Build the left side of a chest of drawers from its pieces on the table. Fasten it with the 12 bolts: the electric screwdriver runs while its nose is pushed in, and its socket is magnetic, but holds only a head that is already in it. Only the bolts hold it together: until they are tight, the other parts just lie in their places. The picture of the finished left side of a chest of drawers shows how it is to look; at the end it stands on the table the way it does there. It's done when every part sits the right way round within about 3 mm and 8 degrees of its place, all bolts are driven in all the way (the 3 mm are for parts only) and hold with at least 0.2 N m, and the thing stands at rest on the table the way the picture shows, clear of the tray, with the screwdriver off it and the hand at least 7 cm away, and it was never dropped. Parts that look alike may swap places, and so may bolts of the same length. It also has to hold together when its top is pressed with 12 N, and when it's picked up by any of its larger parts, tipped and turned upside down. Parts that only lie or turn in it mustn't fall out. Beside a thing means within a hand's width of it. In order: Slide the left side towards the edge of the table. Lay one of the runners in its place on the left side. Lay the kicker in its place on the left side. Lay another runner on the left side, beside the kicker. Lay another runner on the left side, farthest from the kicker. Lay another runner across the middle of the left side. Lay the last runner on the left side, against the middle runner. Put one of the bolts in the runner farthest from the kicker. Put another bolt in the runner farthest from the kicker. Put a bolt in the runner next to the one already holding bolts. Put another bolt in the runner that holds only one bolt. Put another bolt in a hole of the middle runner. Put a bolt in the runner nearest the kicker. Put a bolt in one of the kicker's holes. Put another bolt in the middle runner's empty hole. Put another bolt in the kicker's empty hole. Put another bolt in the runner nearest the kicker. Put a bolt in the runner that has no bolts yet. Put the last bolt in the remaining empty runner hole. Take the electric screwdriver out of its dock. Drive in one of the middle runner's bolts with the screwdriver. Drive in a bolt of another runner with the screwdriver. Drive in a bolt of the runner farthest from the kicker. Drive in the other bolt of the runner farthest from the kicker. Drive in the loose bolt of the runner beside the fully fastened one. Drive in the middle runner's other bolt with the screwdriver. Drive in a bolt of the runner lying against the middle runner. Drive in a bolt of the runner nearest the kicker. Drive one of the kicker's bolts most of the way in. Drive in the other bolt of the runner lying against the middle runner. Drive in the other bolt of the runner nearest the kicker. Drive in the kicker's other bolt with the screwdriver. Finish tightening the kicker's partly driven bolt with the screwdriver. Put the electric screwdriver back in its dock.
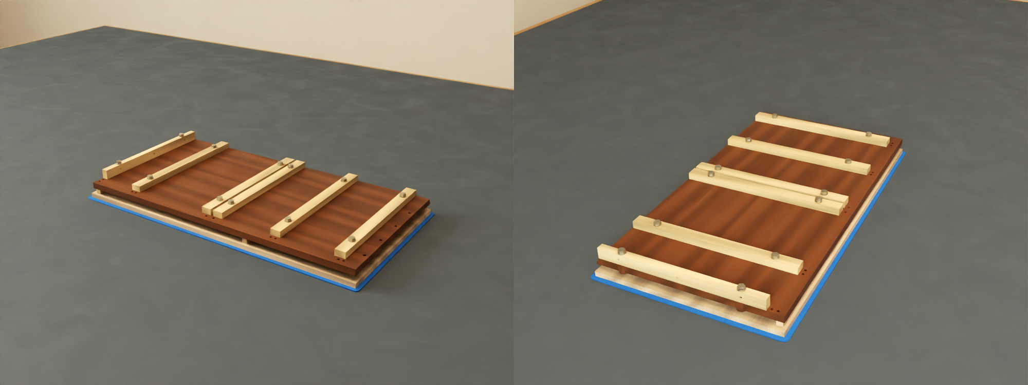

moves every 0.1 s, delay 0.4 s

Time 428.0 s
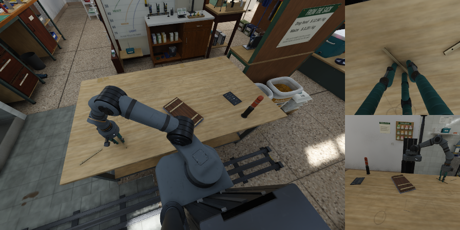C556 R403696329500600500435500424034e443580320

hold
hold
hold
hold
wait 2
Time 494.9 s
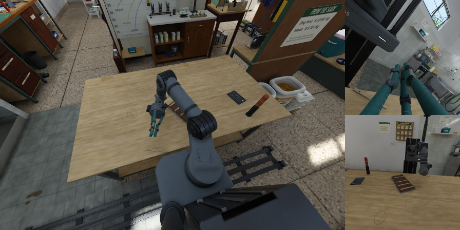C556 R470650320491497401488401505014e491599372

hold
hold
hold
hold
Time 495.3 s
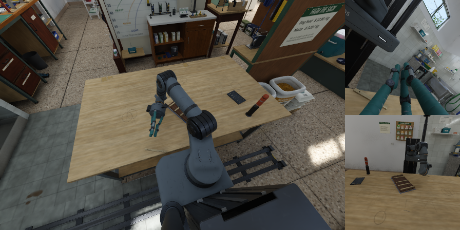C556 R470650320490496401488401505014e490599373

hold
hold
hold
hold
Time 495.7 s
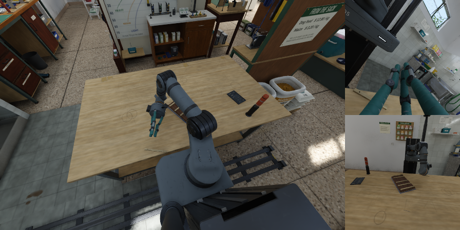C556 R470650320490496401488401505014e490599373

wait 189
B500494500
B500484500
B500471500
B500459500
B500449499
B500442499
B500437500
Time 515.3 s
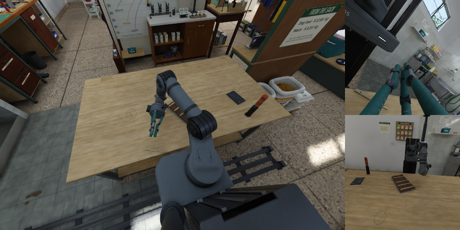C556 R470650320491497401488401505014e491599373

B501435500
B501435500
B500438499
B500444500
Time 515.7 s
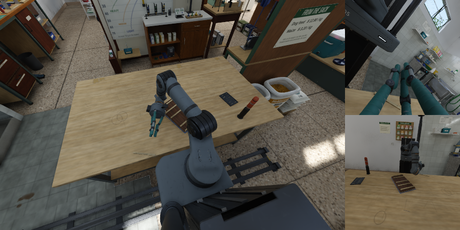C556 R470650320490496401488401505014e491599373

B500453500
B500462500
B500473500
B500486500
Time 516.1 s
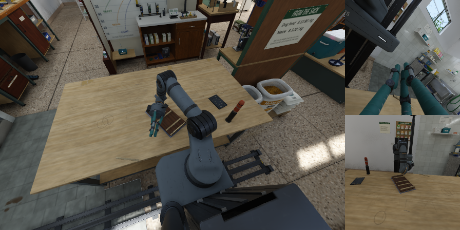C556 R470650320490496401489401505014e490599373

hold
hold
hold
hold
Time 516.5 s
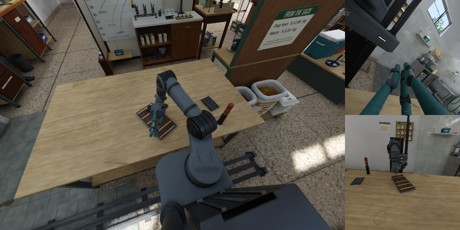C556 R469650320490496401489401505014e490599373

hold
hold
hold
hold
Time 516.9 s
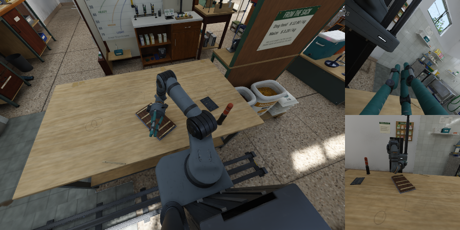C556 R470650320490496401488401505014e490599373

hold
hold
hold
hold
hold
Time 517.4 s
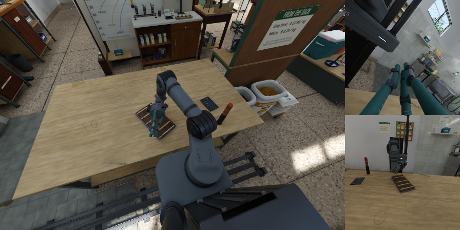C556 R470650320490496401488401505014e490599373

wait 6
R499499500500500500520
R496494498
R491490495502500500500
R480494490509500500500
R470502485516500500500
R464511483523500499500
R461517484528500499500
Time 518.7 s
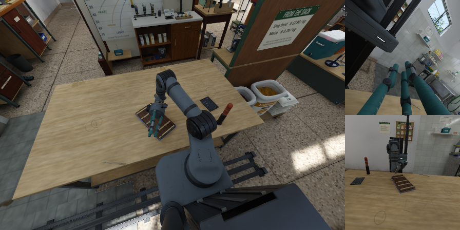C556 R467647318490499400488401502034e489596371

R459520484530500499500
R459522483531499499500
R461523483531499499500
R462523483531499500500
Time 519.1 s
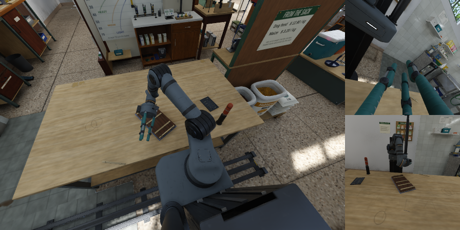C556 R454651312491528404488405473034e482581360

R461523484531499500500
R461522485531499499500
R461522486530499499500
R461522486530499499500
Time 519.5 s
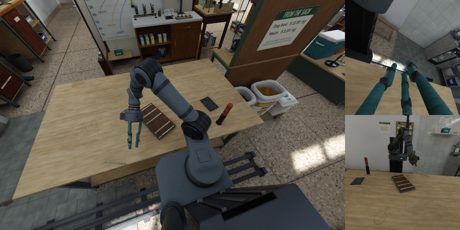C556 R435662304494571429487429430034e473566341

R461521486529498499500
R461520486528498499500
R463519486525498499500
R466517487521498500500
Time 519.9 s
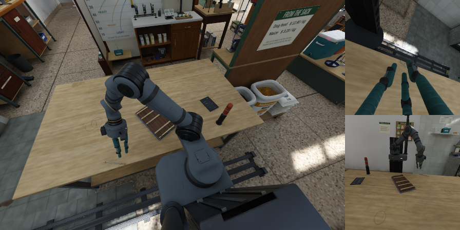C556 R418672298498594465488465407034e462560320

R474515490514499500500
R483512494
R492507498
R498503501
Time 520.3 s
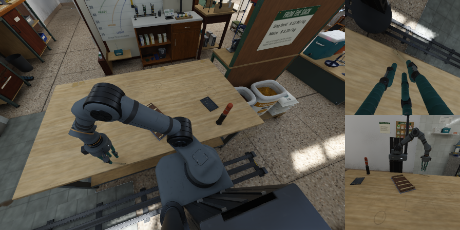C556 R405678292500600494490494401034e448564299

hold
hold
R500500500
hold
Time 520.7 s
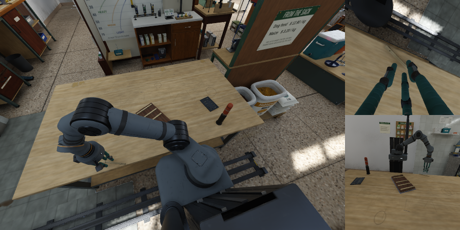C556 R400682290500600499490499401034e443568295

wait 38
R501505501501500500500
R503511503
R506520504
R507526505
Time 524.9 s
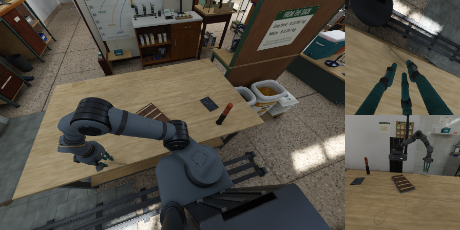C556 R400682291500600499490499401034e443568295

R505525503
R502519502
R501510501
hold
